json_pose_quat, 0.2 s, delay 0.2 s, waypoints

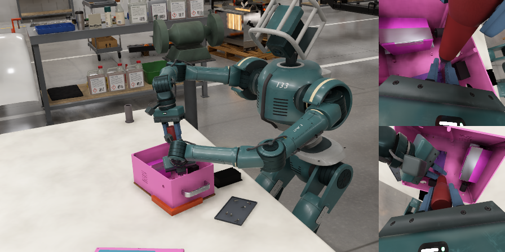R 488 -105 188, -5 20 -98, 49 -85 -19, 34. L 484 -79 76, -35 -63 -69, -92 37 13, 17. Base. Camera 1159 1205 833, -45 -81 -38, -86 51 -5
{"right": {"position": [0.488, -0.105, 0.188], "rotation": [0.101, -0.962, -0.255, -0.001], "gripper": 0.034}, "left": {"position": [0.484, -0.079, 0.076], "rotation": [0.356, 0.535, -0.747, 0.170], "gripper": 0.017}, "base": [0.000, 0.000, 0.000]}

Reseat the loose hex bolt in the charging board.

{"right": {"position": [0.488, -0.104, 0.188], "rotation": [0.103, -0.961, -0.256, 0.002], "gripper": 0.000}, "left": {"rotation": [0.397, 0.432, -0.801, 0.114]}}
